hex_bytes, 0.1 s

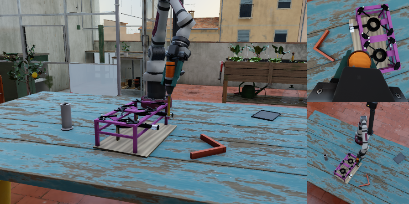R 57 161 943, -28 89 -35, -80 -1 60, 35. Camera 364, 0 24 97, 100 -1 0

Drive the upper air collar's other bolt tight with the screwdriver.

8128007E1800800800B12
